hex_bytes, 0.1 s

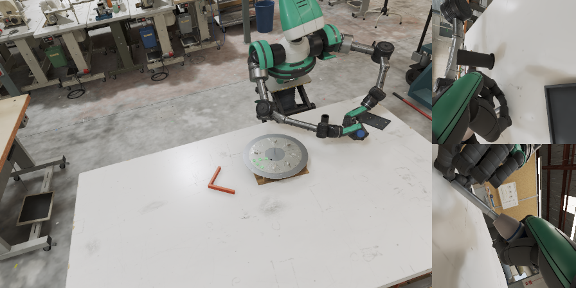R 604 1021 1087, 68 58 -45, 74 -55 39, 0, tips 35 64 103, 20 37 69, 6 35 69, -9 31 65, -21 30 63. L 581 1064 1219, -11 85 -52, 98 0 -21, 0, tips 17 -38 106, 19 -51 107, 7 -45 63, -11 -43 56, -22 -42 51. Base. Camera 1064, -8 66 75, 99 13 0

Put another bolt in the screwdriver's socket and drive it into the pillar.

7ED8007FB800800800FFF8008008008008008008008008007F4801800800800800800800800800800800FFF800800800800800800800800800800800800800800800800800800
